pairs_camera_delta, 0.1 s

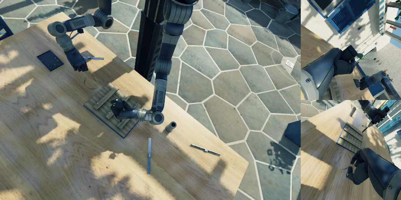R -405 -192 924, -17 42 89, 68 70 -20, 2, tips 18 35 107, 18 60 108, 6 44 74, -10 40 66, -21 39 59. L -181 -1 732, -68 -72 12, 66 -53 53, 0, tips 36 -63 103, 20 -36 70, 5 -34 70, -9 -30 65, -22 -29 64. Base. Camera 907, 17 -42 -89

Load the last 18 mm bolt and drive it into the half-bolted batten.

R: position x=+0 y=+0 z=+0 rotation rx=+0.0 ry=+0.0 rz=+0.0 grip=+1 thumb thumb_x=+0 thumb_y=-1 thumb_z=+0 index index_x=+0 index_y=+0 index_z=+0 middle middle_x=+0 middle_y=-1 middle_z=+0 ring ring_x=+0 ring_y=+0 ring_z=+0 little little_x=+0 little_y=+0 little_z=+0 | L: position x=+0 y=+0 z=+1 rotation rx=-0.3 ry=+0.2 rz=-0.2 thumb thumb_x=-2 thumb_y=-2 thumb_z=-1 index index_x=+1 index_y=-8 index_z=-14 middle middle_x=-1 middle_y=-10 middle_z=-10 ring ring_x=-1 ring_y=-11 ring_z=-10 little little_x=+0 little_y=-12 little_z=-16 | base forward=+0 left=+0 turn_left=+0.0
